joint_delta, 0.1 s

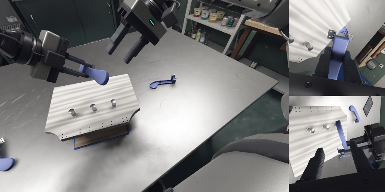R joints 99 63 -83 112 125 -64 -134, 411 -125 1040, 8 70 -71, -6 71 70, 48. L joints 103 32 -102 96 -61 42 80, 478 -31 978, 11 -70 -71, 40 -62 68, 22. Torso joints 346. Base. Head -28 48. Camera 110 -37 1217, 59 -31 -74, -47 -88 0

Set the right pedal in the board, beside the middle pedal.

R503513477467481453587505 L500498517501485540395478 B500500500 E501500
